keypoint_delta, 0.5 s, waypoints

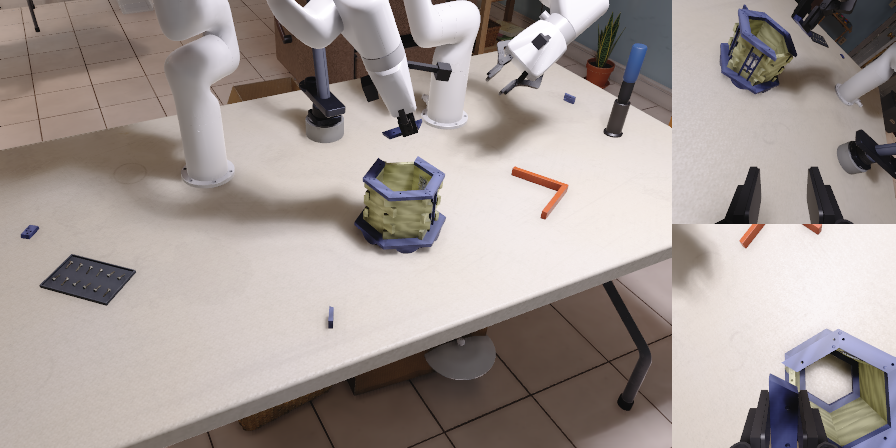R 138 585 1079, 34 92 17, 7 16 -98, 20. L 371 595 1286, -76 54 -37, -65 -55 53, 36. Camera 1572, 0 62 79, 100 0 0

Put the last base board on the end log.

R546532533420525450419513468 L561512573530552512536541528
